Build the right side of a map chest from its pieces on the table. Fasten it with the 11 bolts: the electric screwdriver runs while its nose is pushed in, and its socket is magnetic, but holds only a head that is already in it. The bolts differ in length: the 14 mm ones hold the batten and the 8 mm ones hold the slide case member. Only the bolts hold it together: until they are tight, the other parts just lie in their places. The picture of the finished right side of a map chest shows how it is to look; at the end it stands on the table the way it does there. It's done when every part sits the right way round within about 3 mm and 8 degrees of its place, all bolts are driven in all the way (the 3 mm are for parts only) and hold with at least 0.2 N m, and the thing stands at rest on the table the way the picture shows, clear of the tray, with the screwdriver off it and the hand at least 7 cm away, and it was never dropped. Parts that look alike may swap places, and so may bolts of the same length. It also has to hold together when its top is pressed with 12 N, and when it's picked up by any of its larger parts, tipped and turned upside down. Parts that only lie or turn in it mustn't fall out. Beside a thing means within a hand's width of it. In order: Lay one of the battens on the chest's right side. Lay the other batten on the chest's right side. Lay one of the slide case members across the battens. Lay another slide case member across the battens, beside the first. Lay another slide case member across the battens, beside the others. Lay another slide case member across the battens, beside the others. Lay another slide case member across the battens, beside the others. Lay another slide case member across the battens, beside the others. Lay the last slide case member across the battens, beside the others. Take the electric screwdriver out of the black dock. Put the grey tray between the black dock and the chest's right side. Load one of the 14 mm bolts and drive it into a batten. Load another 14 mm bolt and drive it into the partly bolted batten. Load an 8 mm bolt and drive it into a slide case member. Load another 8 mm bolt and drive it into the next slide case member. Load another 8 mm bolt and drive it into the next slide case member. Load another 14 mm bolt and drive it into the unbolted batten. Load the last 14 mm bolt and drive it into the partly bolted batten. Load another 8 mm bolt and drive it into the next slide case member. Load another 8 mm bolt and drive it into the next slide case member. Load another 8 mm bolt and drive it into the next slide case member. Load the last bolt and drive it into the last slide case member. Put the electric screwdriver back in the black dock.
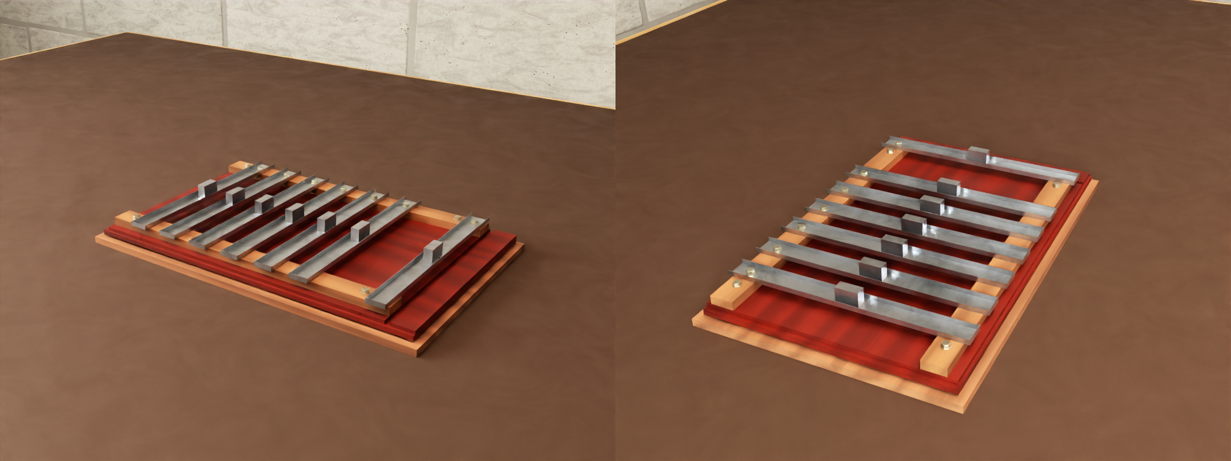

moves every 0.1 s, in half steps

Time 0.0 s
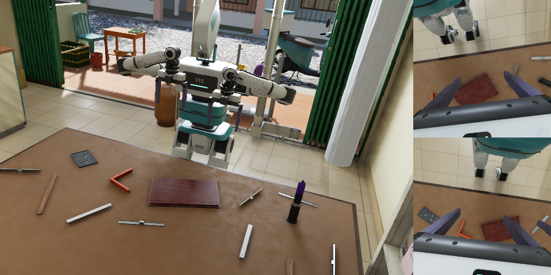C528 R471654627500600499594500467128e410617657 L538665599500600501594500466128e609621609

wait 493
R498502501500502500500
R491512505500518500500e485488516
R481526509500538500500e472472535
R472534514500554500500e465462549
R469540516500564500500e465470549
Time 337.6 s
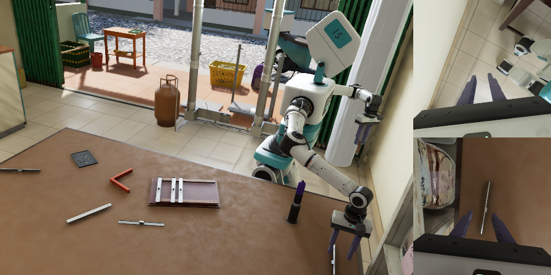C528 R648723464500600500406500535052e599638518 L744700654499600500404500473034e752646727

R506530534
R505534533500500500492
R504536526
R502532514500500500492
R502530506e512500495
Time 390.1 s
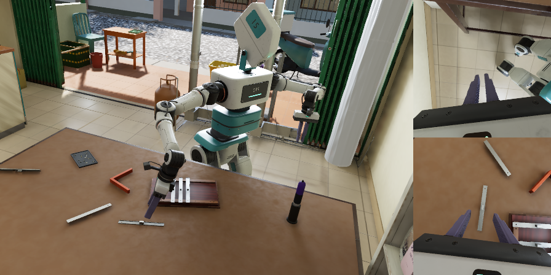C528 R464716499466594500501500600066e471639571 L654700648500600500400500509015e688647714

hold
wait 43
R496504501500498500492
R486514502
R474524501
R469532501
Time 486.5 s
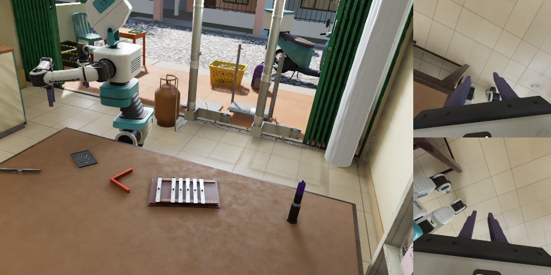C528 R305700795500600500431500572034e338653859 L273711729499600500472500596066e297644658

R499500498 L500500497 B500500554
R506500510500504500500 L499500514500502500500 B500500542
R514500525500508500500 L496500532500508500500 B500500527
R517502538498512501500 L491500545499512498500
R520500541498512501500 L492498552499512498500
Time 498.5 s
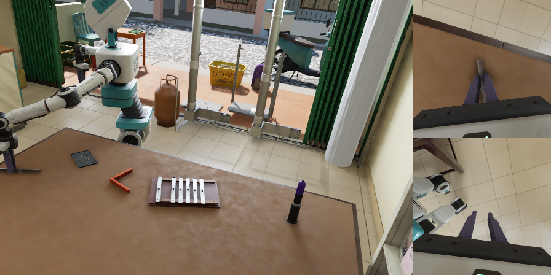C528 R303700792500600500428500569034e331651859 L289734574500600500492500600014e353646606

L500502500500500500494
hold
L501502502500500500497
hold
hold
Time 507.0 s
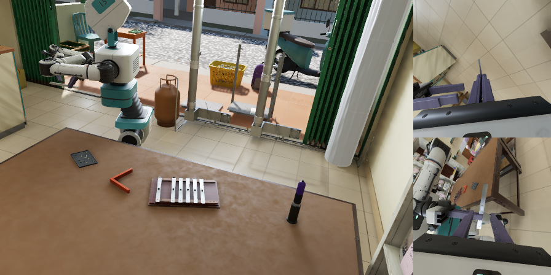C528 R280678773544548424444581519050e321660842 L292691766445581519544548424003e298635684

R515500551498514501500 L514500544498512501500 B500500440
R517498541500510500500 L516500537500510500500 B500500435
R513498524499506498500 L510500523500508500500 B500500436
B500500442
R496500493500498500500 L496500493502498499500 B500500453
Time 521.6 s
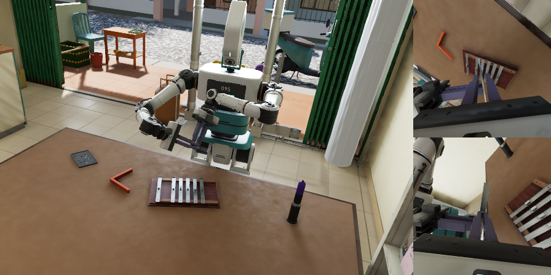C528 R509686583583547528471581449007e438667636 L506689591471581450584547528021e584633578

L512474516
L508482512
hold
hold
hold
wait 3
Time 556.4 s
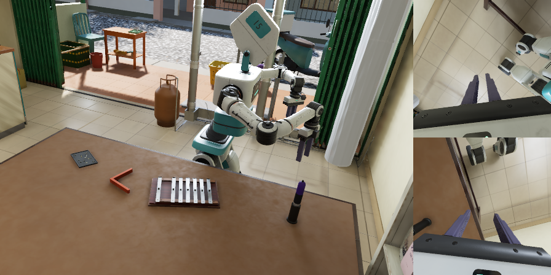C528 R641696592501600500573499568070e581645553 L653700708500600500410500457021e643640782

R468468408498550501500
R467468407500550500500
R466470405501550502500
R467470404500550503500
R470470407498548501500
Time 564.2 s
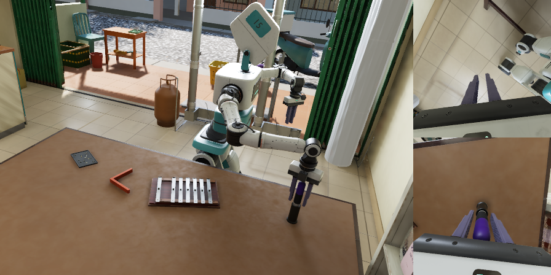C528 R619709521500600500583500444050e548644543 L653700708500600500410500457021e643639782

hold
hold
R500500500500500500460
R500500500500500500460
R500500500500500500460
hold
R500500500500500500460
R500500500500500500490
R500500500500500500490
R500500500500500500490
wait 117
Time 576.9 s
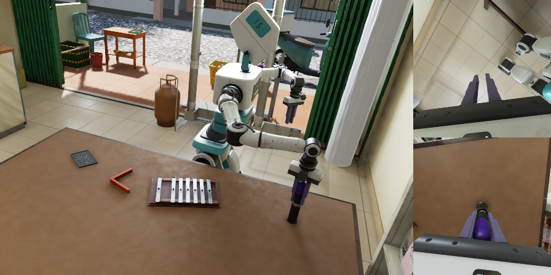C528 R619708521500600500583500444031e548644543 L653700708500600500410500457021e643639782

R500490500
R499478498
R500460500
R500446503
R501432502
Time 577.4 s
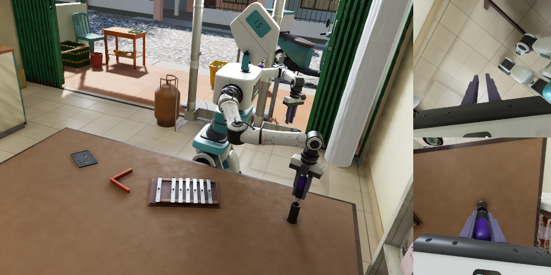C528 R619699521500600500583500444031e548642543 L653700708500600500410500457021e643639782

R499422498
R500414497
R500412500
R497424521498504501500
R497438548498510501500
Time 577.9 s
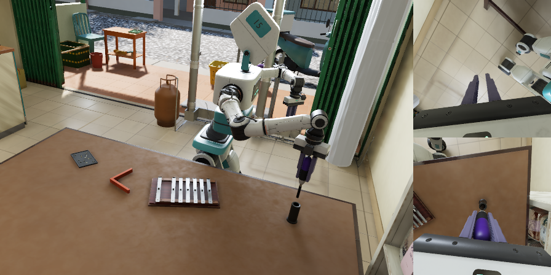C528 R618678524500600499581500442031e551637543 L653700708500600500410500457021e643639782

R497462576500514500500
R496486596500518500500e483496499
R493496604501520502500
R492498607503518500500
R494500606503518500500
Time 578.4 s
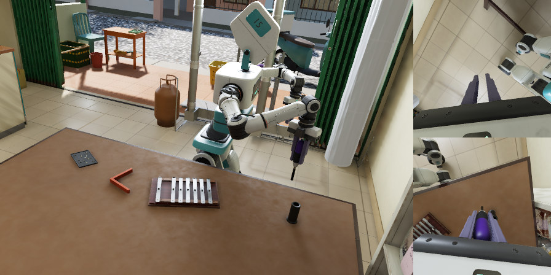C528 R617674550500600498571499429031e549636543 L653700708500600500410500457021e643638782

R495500605503520500500e508490501
R497502606503520500500 Le500506500
R497504609503520500500e527490503
R498504608501520502500e531478505 Le502506499
R498500605500518500500
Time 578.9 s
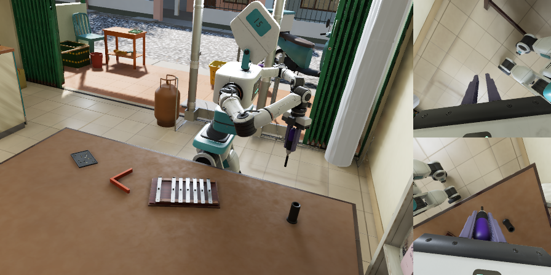C528 R616675579500600498556498417031e555633543 L653700708500600500410500457021e643638782

R496500602501518502500e547488512
R494496600503518500500 Le500498500
R491496584503516500500
R493498565503512500500e532478512
R496502538
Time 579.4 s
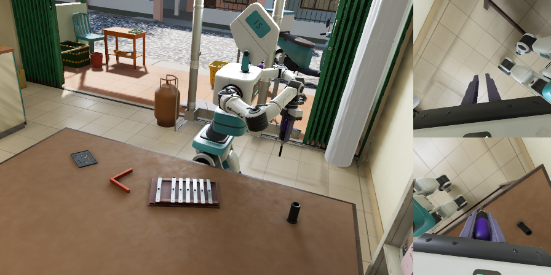C528 R615675600500600499545499410031e567628547 L653700708500600500410500457021e643639782

R499498514
hold
hold
hold
hold
R500498500499502498500 L502500499 B493500496
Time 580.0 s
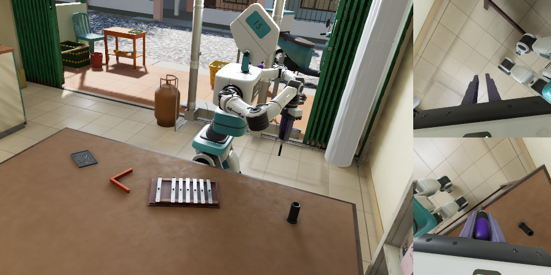C528 R615675601500600499544500410031e567627547 L653700708500600500410500457021e643640782

R495498497 L502500493500502500500 B480500489
R484496490500504500500 L500498484500504500500 B464501481
R478496487500506500500 L499496480500506500500 B453501475
R480498489499506498500 L501498480499506498500 B448501473
R488498492 L501500486 B450501474
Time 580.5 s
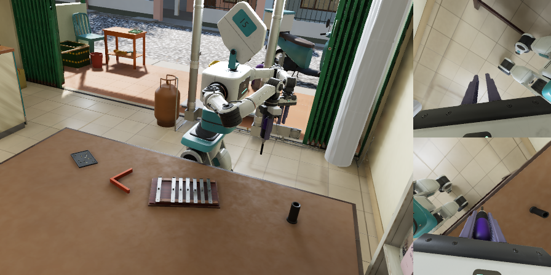C528 R587675602500600499533499406031e535628552 L637700703500600500406500467021e634640778

R499498498 B459501478
R507498505501498502500 L501502507500498500500 B473501485
R518500508501496502500 L504502517500496500500 B489500494
R523500512501494502500 L503502521501494502500 B500500498
R518500508 L500502516 B503500496
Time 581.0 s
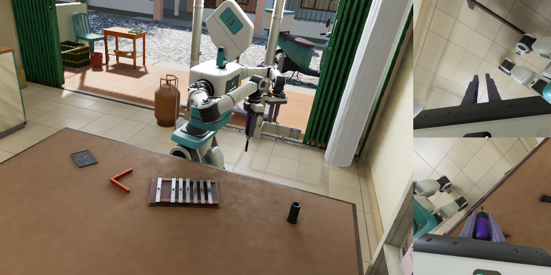C528 R572675606500600499530499405031e519628558 L625700705501600500405501470021e626640780

R504500502 L500500506 B501500491
R492498497499502498500 L498498494500502500500 B499500486
R489498494 L499498487 B499500482
R489498494500502500500 L502500487500504500500 B500500479
R490498495501504502500 L502500487 B500500476
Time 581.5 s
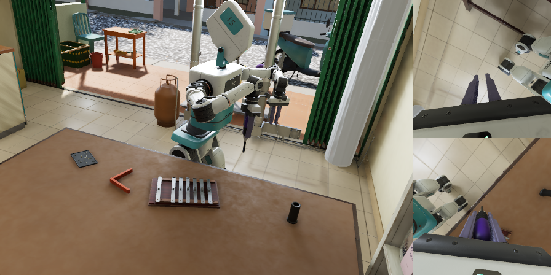C528 R568675602500600499525499403031e511628558 L627700699500600500403500476021e631640773

R490498495500504500500 L499500487499504498500 B500500472
R488498495500504500500 L499500487 B500500468
R488498495500504500500 L499500487500504500500 B500500464
R488498495 L499500487 B499500461
R489498496500502500500 L498500489500502500500 B500500457
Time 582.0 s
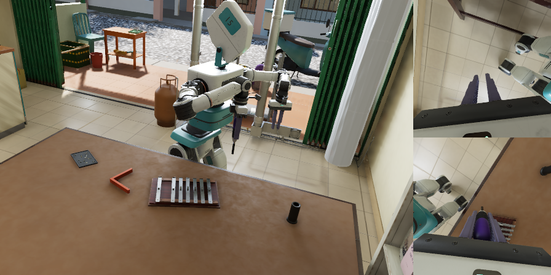C528 R552675596500600499509499400031e490628561 L626700682500600500400500492021e642640755

R489498496500504500500 L499500490500504500500 B500500454
R490498498 L499500490500504500500 B500500451
R490498498500502500500 L496500490 B500500448
R490498498500504500500 L496500490500502500500 B500500445
R490498498 L498500489500504500500 B500500442
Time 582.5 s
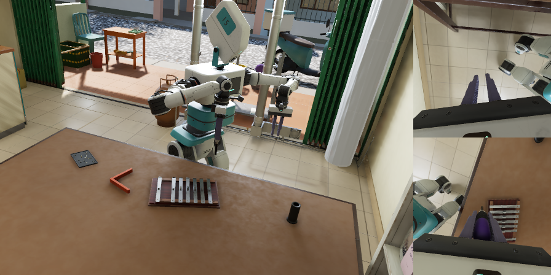C528 R530675591500600499486499401031e462629570 L621700659500600500401500514021e651641727

R489498499500502500500 L496500490 B500500439
R490498501500502500500 L495500491499502498500 B500500436
R490498501500504500500 L496500493499502498500 B500500433
R492498499 L496500493500504500500 B500500431
R493498501 L496500493 B500500429
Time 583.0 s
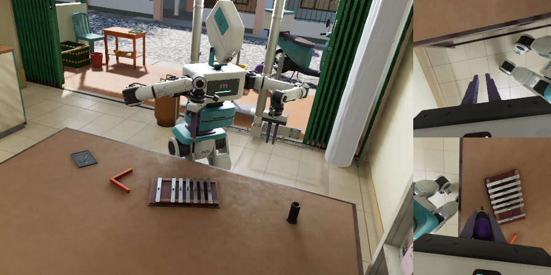C528 R505675592500600499462499407031e430629590 L609700635501600500407501538021e655641690

R493498501500502503500 L495500494 B500500427
R493498504 L496500495500502500500 B500500425
R493498504500502500500 L496500495e499492496 B500500423
R494498502 L495498497 B500500421
R494500502500502500500 L495498497498502501500 B500500419
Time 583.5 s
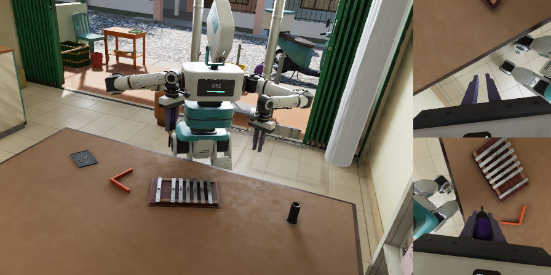C528 R472675603499600500434499425031e403629622 L585700609500600500425500566021e647640650

R494500502 L495500497 B500500418
R497498503500502500500 L496500498500502500500 B500500417
R497498503 L496500498 B500500416
R497498503 B500500415
L499500498 B500500415
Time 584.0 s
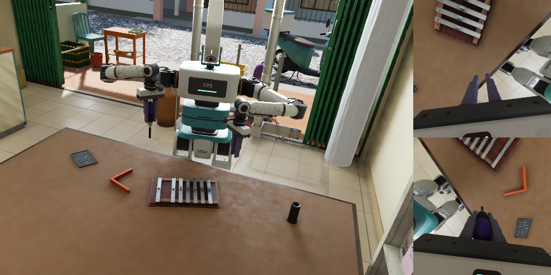C528 R445675624499600500413499451031e386629665 L553700593500600500451500587021e626640611

R500498503 L499500498 B500500414
R500498503500502500500 L497500500 B500500413
L497500500498502501500 B500500413
R498498501 B500500414
B500500414
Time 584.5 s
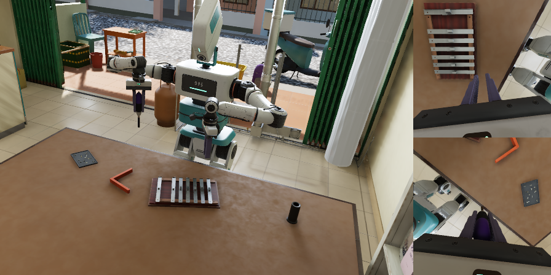C528 R428675650499600500402499480031e384629711 L521700587500600500480500598021e593640581

B500500414
B500500414
R502498499 L503500500 B500500415
B500500416
R500498497 L503500500500498500500 B500500417
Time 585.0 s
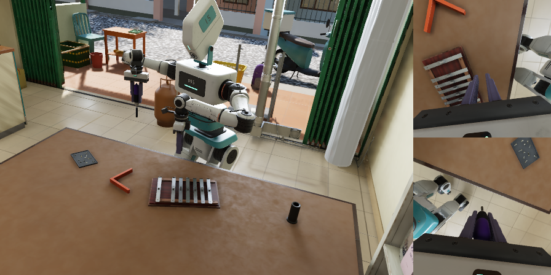C528 R418675686499600500401499516031e397629754 L484700594500600500516500599021e553640564

R500498497 L504498499 B500500418
R502498496500498500500 B500500419
R502498496 L503500497 B500500421
R499498496 L503500497 B500500423
R498498494502498499500 L506500498500498500500 B500500425
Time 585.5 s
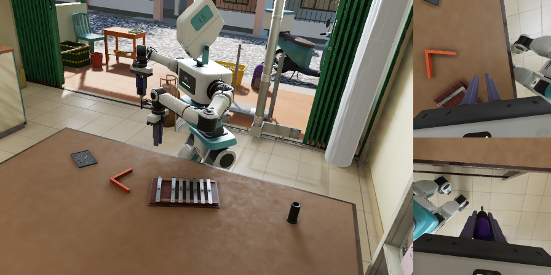C528 R421675716499600500410499544031e420629788 L456700609500600500545500589021e513640560

R499498493 L506500498 B500500427
R500498494500498500500 L506500495498498501500 B500500429
R500498494 L506500495 B500500431
R498498494501498502500 L506500495500498500500 B500500433
R496498493 L505500493 B500500436
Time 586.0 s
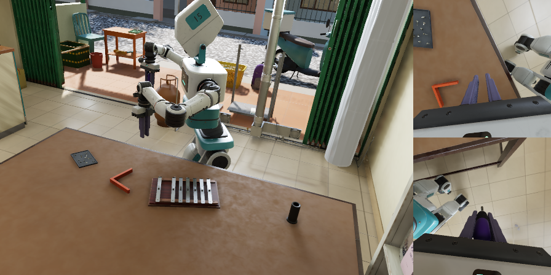C528 R430675741500600501424499565031e448629810 L437700628500600500566501575021e479640566

R496498493500498500500 L505500493500498500500 B500500439
R496498493 L505500493500496500500 B500500441
R496498493500496500500 L505500493 B500500444
R495498491 L506500492500498500500 B500500447
R495498491500498500500 L505500490500498500500 B500500451
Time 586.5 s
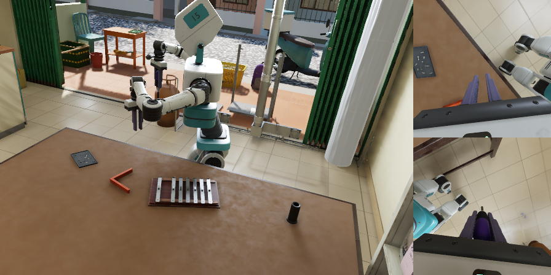C528 R441675758500600501439499579031e473629822 L426700646500600500579500561021e454640577

R495500491500498500500 L505500490500496500500 B500500454
R493500492500496500500 L505500490 B500500457
R493498492 L505500490500498500500 B500500461
R492498491500496500500 L505500488500496500500 B500500464
R492498491 L505500488 B500500468
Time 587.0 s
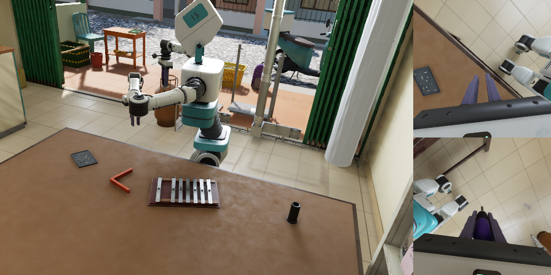C528 R450675768500600501449499586031e491628827 L420700659500600500587500550021e438640586

R492498491500498500500 L504500489500498500500 B500500471
R491498492500496500500 L504500489500496500500 B500500475
R491498492 L504500489 B500500479
R491498492500496500500 L504500489500496500500 B500500483
R491498492 L504500486 B500500486
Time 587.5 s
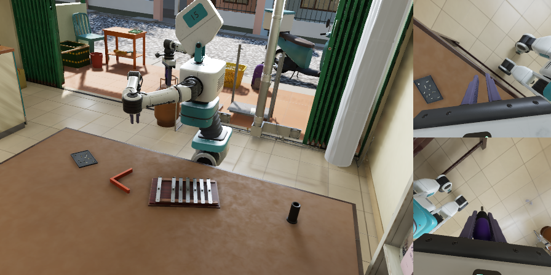C528 R454675772500600501454499589031e500628828 L419700665500600500589500545021e431640591

R491498492500498500500 L504500486500496500500 B500500490
R492498491500496500500 L504500489 B500500494
R491498489 L504500489500496500500
R491498492500496500500 L502500487
R492498494 L502500490500498500500
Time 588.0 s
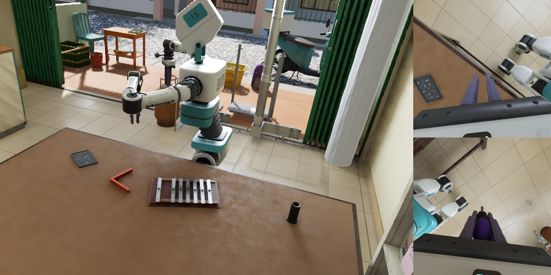C528 R454675771500600501454499589031e499628827 L419700664500600500589500546021e431640590

hold
L502500499
hold
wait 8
L495502494500500500510
L473506475500498500500
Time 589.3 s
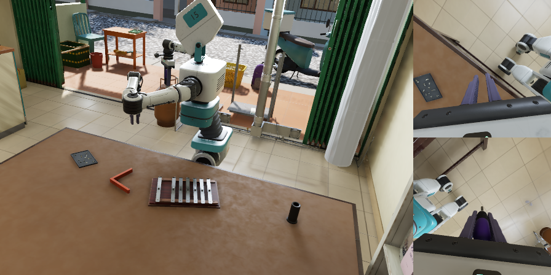C528 R453675771500600501453499588031e498628827 L419700663500600500589500546021e432640589

L454510456500496500523
L440516443500494500500
L434520436500494500514
L431522433500496500500
L430522431501496502513
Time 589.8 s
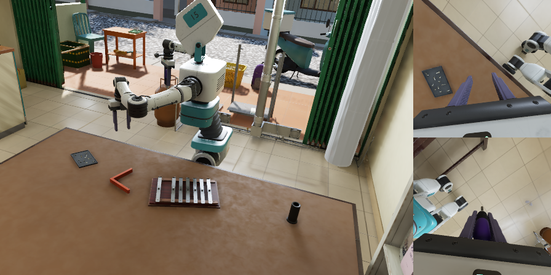C528 R453675771500600501453499588031e498628827 L402705647501600500587500550058e439640582

L428522433500494503500
L430520434498494501514
L431520433498494501500
L431520433500494503513
L431520433500494503500
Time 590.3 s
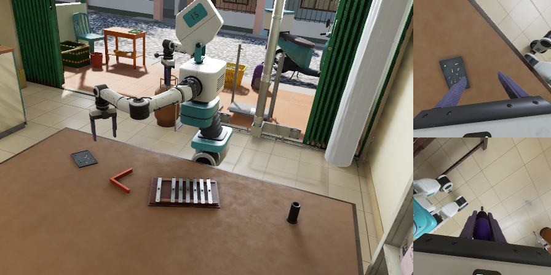C528 R453675771500600501453499588031e498628827 L383711629500600500584500555098e441642581

L432520434498494501513
L434520436498494501500e482500516
L440518441498496501506
L451512453500496503500
L464508468
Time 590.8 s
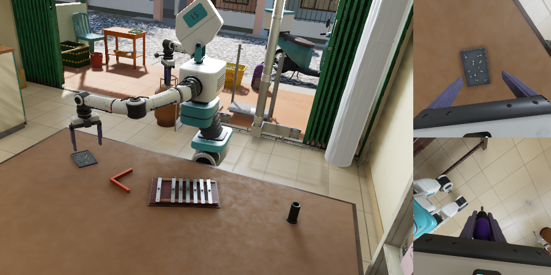C528 R453675771500600501453499588031e498628827 L368715613500600500581499558118e436643585

L481504485
hold
hold
hold
hold
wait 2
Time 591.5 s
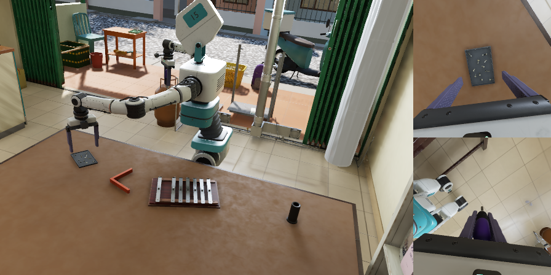C528 R453675771500600501453499588031e498628827 L364716610499600500581501559118e435643586

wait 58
L500502500
L495514504
L491530508
L488544510
L488550513
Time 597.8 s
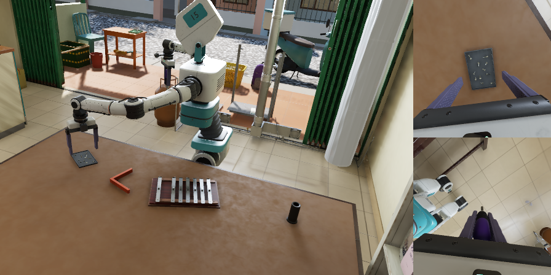C528 R453675771500600501453499588031e498628827 L363722612500600500581500559118e433645588

L489546509
L495540504
L497534500
L498530501500500500500
L500518500
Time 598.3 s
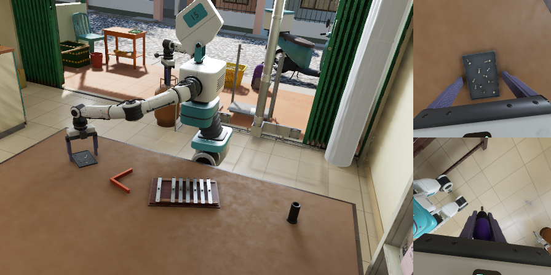C528 R453675771500600501453499588031e498628827 L361733613500600500581500559118e431649592

hold
L500500500
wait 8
L500500500500500500460
L500500500500500500460
L500500500500500500460
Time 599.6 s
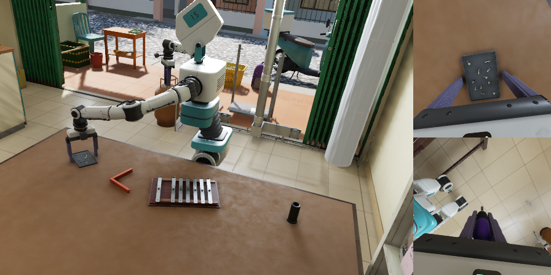C528 R453675771500600501453499588031e498628827 L361734613500600500581500559118e431650592

hold
L500500500500500500460
L500500500500500500490
L500500500500500500490
L500500500500500500490
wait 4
